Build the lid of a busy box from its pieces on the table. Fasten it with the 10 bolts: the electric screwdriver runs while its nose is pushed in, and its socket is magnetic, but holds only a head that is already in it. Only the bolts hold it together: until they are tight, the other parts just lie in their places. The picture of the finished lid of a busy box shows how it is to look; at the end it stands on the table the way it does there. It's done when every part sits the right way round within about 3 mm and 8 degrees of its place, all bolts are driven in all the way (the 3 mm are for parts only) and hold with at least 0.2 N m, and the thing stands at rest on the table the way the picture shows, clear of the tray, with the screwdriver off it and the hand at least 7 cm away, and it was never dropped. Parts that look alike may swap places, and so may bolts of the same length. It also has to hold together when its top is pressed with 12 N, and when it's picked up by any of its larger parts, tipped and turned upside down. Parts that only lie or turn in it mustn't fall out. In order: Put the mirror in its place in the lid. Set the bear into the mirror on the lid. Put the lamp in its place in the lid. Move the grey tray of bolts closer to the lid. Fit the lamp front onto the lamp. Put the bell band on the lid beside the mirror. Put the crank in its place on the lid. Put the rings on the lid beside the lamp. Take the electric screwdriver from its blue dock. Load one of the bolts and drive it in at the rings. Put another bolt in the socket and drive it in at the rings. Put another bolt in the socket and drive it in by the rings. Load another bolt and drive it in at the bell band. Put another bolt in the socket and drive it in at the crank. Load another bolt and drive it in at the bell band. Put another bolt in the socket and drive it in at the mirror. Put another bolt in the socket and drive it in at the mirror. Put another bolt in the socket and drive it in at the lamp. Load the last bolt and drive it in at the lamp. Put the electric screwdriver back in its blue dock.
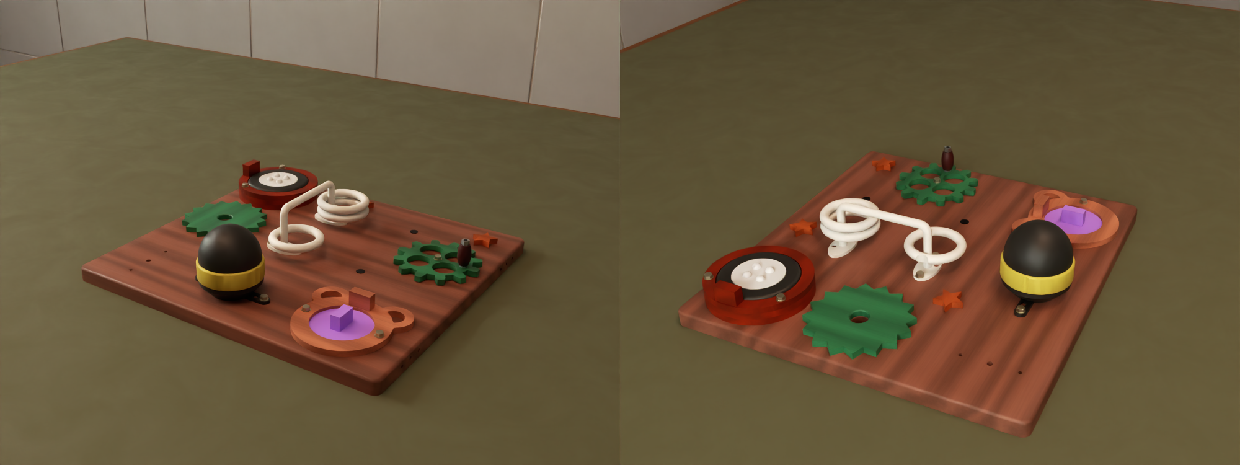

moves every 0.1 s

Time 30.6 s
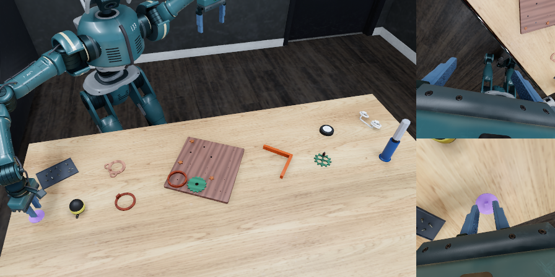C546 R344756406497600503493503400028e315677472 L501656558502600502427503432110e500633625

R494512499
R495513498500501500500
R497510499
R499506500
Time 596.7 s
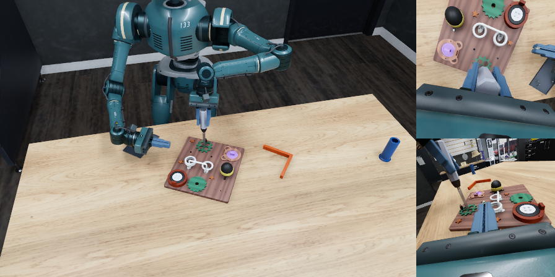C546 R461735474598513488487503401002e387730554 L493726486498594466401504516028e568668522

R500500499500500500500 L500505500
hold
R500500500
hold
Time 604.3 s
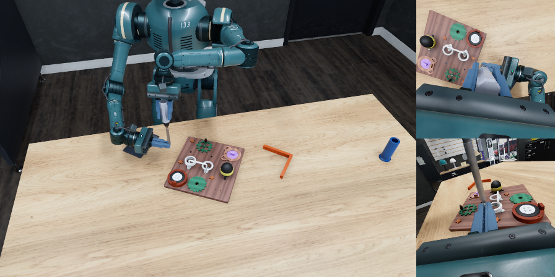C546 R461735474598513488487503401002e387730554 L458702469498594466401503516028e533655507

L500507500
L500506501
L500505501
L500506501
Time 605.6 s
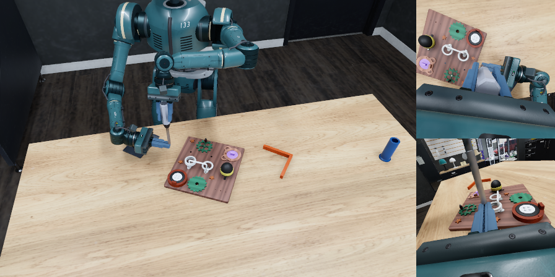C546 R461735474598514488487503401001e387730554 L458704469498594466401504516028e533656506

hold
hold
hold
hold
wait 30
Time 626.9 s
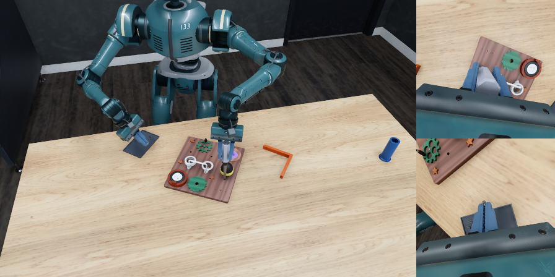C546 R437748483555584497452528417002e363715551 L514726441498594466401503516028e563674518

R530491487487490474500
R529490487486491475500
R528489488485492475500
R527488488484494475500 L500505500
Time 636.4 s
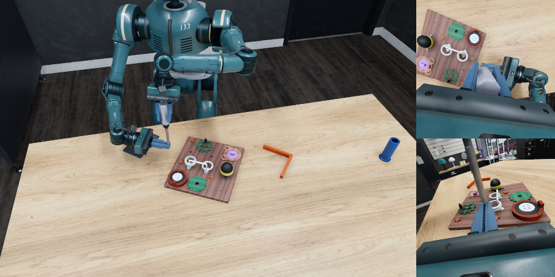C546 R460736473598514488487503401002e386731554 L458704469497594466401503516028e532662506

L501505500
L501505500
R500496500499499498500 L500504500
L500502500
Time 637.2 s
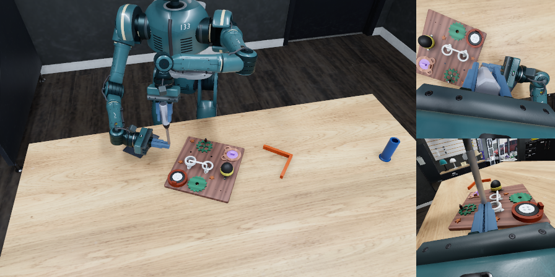C546 R460736473598513488488503401001e386731553 L458704469498594466401504516028e532662506

L499501500500500501500
hold
hold
hold
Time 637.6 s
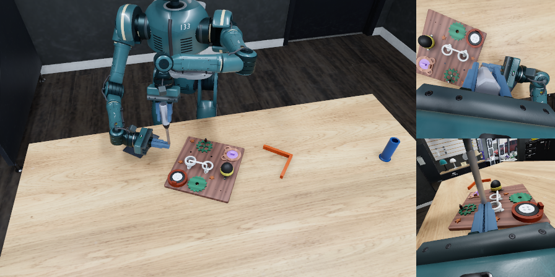C546 R460736473598513488488503401001e386731553 L458704469498594466401504516028e531662506

hold
hold
hold
hold
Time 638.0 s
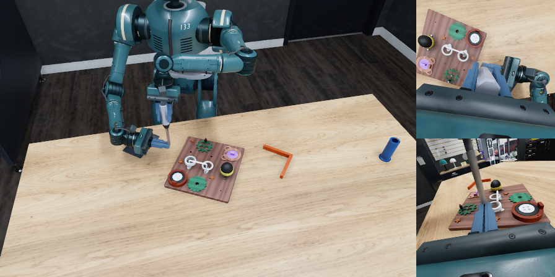C546 R460736473598513488488503401001e386731553 L458704469498594466401504516028e531662506

hold
hold
hold
hold
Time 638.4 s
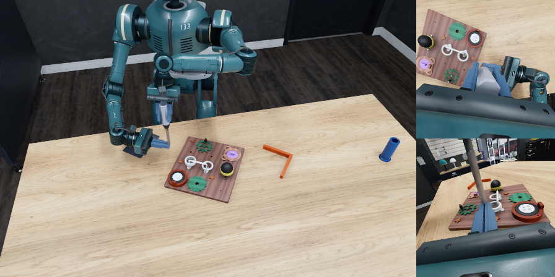C546 R460736473598513488488503401001e386731553 L458704469498594466401504516028e531662506

hold
hold
hold
hold
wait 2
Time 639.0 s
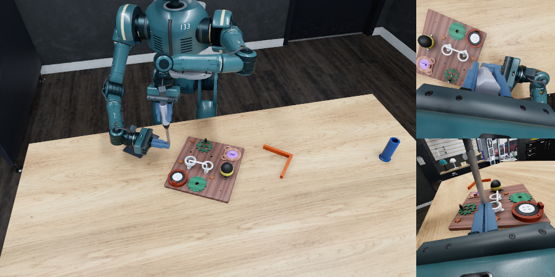C546 R460736473598513488488503401001e386731553 L458704469498594466401504516028e531662506

hold
hold
hold
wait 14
R501499500500500500515
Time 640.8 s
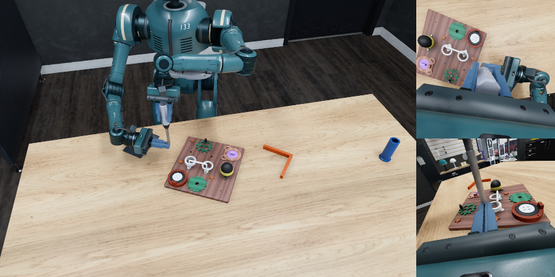C546 R460736473598513488488503401001e386731553 L458704469498594466401504516028e531662506

R501499500500500500507
R500499500
R497499500 L500499500
R494499501 L500497500
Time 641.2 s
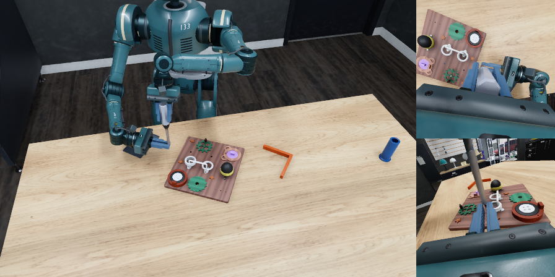C546 R460735473598513488488503401006e386731553 L458704469497594466401503516028e532662506

R488499502 L502494500
R481500503499500502500 L504490500
R477502506496499506500 L512490499
R477503509493499511500 L522493498
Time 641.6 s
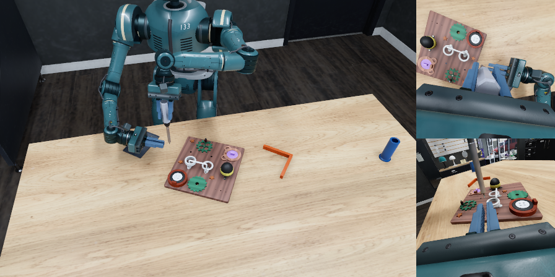C546 R453735475598517488488500401006e380731555 L460701468498594466401503516028e534661506

R480506511489497517500e478496508 L535499497
R483508512486495522500 L545503497e540502512
R484509513485493524500 L551507498
R483509513485492525500 L553508498
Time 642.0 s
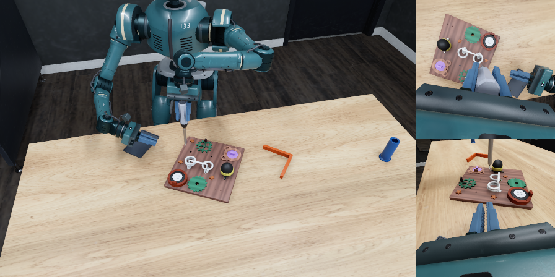C546 R446739481589543489498478402006e371727558 L478702467497594466401503516028e550662511

R482510514486490525500 L552509498
R482509514486488525500 L552507498
R482509515487486525500 L553508499
R481508515489485525500 L554509498
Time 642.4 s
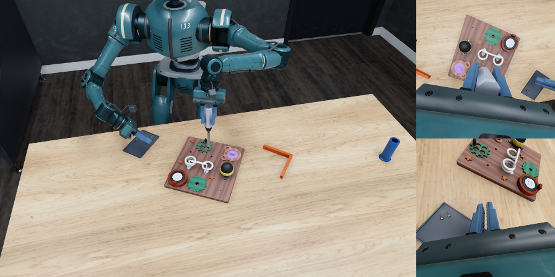C546 R438745488569572490526462411006e362720557 L501706466497594466401503516028e568666522

R481507514490484525500 L549511498
R481507514492483525500 L541514498
R480507514493482525500e495488490 L529517499
R480507513495481524500 L517519499e509505511
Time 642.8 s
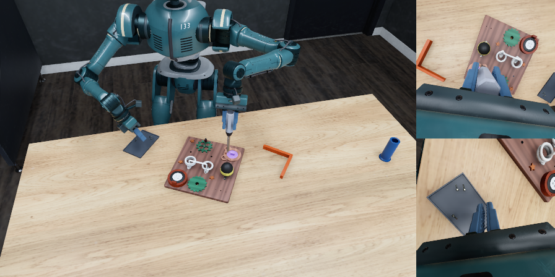C546 R429750495540591493560468427006e358713554 L519713465497594466401503516028e578670532

R479507513497480524500 L507518500
R480505513498481523500 L502515501
R482505513499482521500 L500513501
R485504511501484517500 L500508501
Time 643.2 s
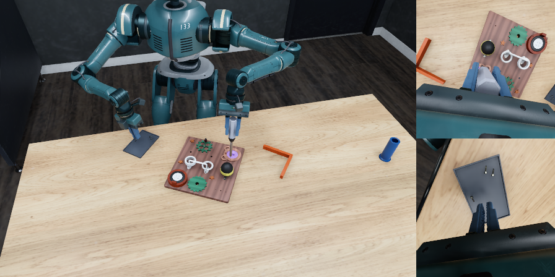C546 R419753501508600496586491449006e358708550 L521720465497594466401503516028e579672534

R489503508501488512500 L500504501
R493501505501493508500
R497500503501497504500 L500499500
hold
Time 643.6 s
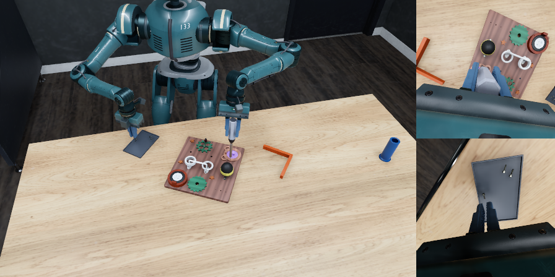C546 R415754503495600498592504460006e358706548 L521721466497594466401503516028e579672534

R500500500
hold
hold
hold
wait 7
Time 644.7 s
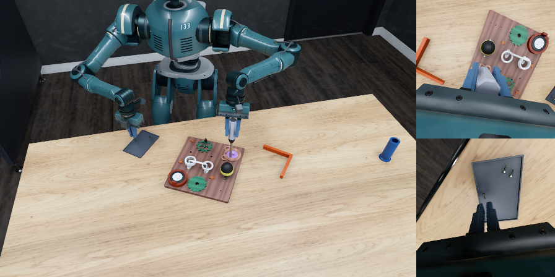C546 R415754503495600498592504460006e358706548 L521721465497594466401503516028e579672534

hold
hold
hold
hold
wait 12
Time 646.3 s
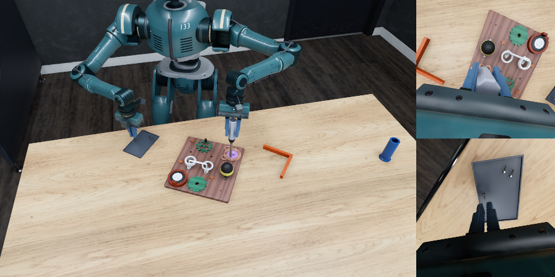C546 R415754503495600498592504460006e358706548 L521721465497594466401503516028e579672534

hold
hold
hold
hold
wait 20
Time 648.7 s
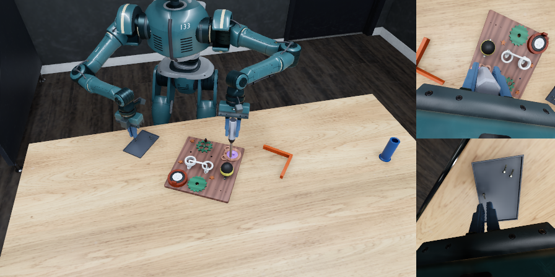C546 R415754503495600498592504460006e358706548 L521721465497594466401503516028e579672534

hold
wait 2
R500501501500500500504
R500503502500499500500
R500506502 L500500501
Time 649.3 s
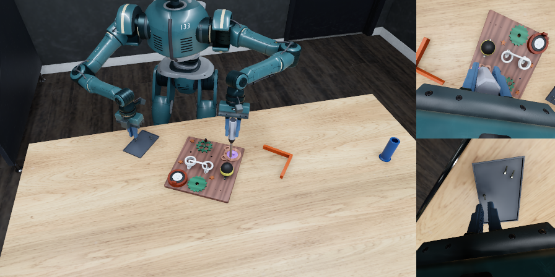C546 R415754504495600498592504461010e358706548 L521721465497594466401503516028e579672534

R501509503500499500500 L500502501
R501511504500499500500 L501503500
R501512504500499500500 L501504500
R501512503500499500500 L500505500
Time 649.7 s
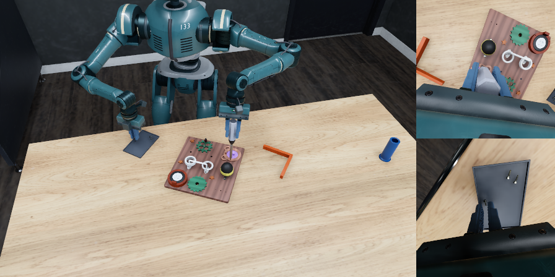C546 R415759505495600498593504462010e358708549 L521723466497594466401503516028e580672534

R500511501 L500505500
R500508499 L499503500
R500504499 L499502500
R500502500
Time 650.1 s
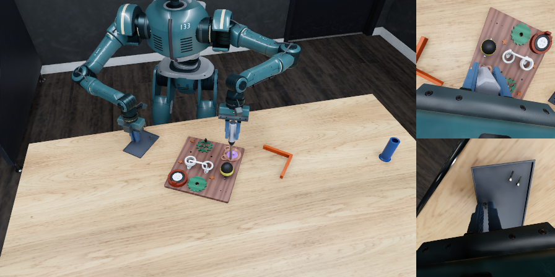C546 R415762505495600498593504463010e359709550 L521725466497594466401503516028e579673534

L500500500
R500501500500500500496
hold
R501502500500500499497
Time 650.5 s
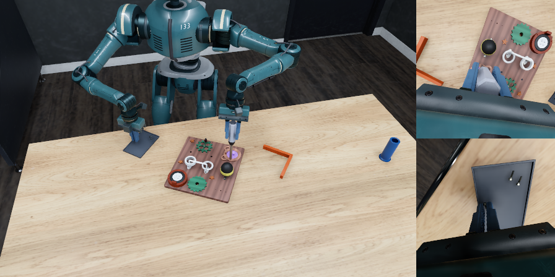C546 R415762505495600498593504463006e359709550 L521725466497594466401503516028e579673534

R500502500500500500500
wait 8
L500500500
L500501500
L500502500
hold
hold
hold
hold
hold
hold
hold
R500501501
R500500500 L500503500
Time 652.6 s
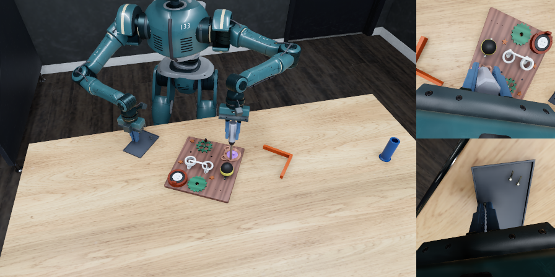C546 R415762505495600498593504463006e359709550 L521725466497594466401503516028e579673534

R501499499 L500504500
R503499498
R504499497 L500504501
R504502497
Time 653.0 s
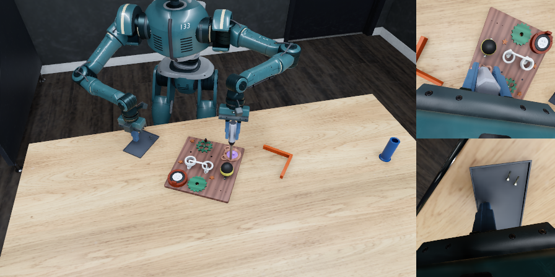C546 R416761504495600498593504463000e359709549 L521725466497594466401503516028e580673534

R502503498
R499500501 L500500500
hold
L500501500500500500500
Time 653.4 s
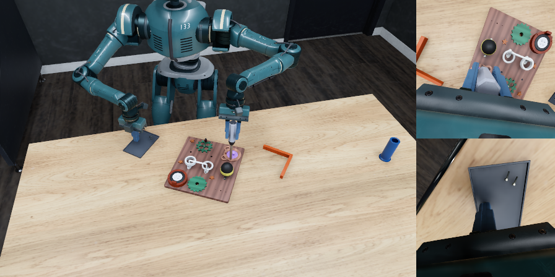C546 R416761504495600498593504463000e360709549 L521725466497594466401503516028e580673534

hold
hold
hold
L500502499
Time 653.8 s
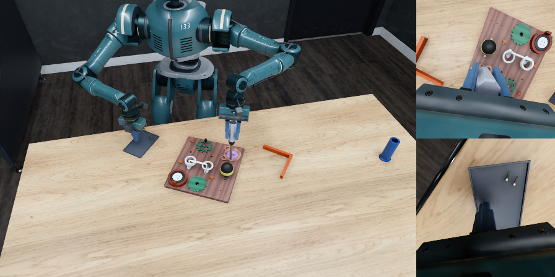C546 R416761504495600498593504463000e360709549 L521725466497594466401503516028e580673534

L500503499
L500505499
L500507500
L501508499
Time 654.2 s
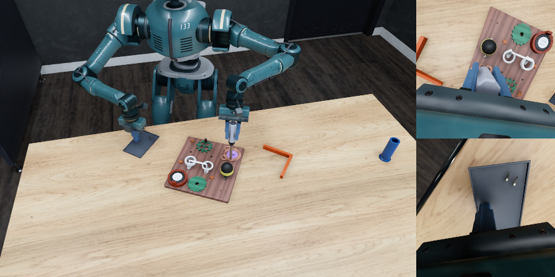C546 R416761504495600498593504463000e360709549 L521725466497594466401503516028e580673534

L501509499
R500501499
L501509499
hold
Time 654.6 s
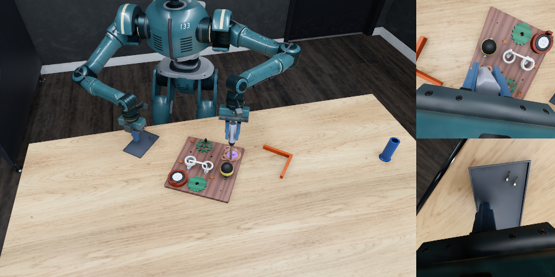C546 R416761504495600498593504463000e360709549 L521726466497594466401503516028e580674534

hold
hold
hold
hold
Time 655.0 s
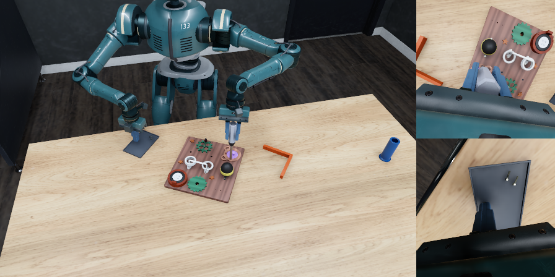C546 R416761504495600498593504463000e360709549 L521726466497594466401503516028e580674534

hold
hold
hold
hold
